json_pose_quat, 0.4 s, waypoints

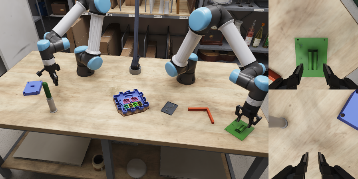R 388 -510 119, 1 2 -100, -70 -72 -2, 25. L 562 708 72, 0 -1 -100, 68 73 -1, 52. Camera 1449 198 917, -79 -11 -60, -14 99 0
{"right": {"position": [0.388, -0.510, 0.119], "rotation": [0.012, -0.927, 0.375, 0.002], "gripper": 0.025}, "left": {"position": [0.562, 0.708, 0.072], "rotation": [0.000, 0.366, 0.931, -0.003], "gripper": 0.052}}

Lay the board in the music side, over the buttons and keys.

{"right": {"position": [0.363, -0.658, 0.124], "rotation": [0.003, -0.854, 0.520, 0.000]}}
